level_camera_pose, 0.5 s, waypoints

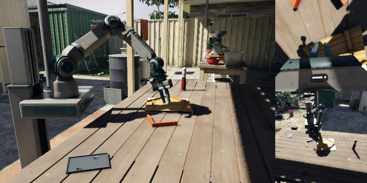R 165 372 1192, 27 96 -10, -83 28 49, 20. Base. Camera 451, 0 25 97, 100 1 0
R541593548527596490417528549020 B500500500

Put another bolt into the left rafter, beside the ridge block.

R519593502542590510431524568020
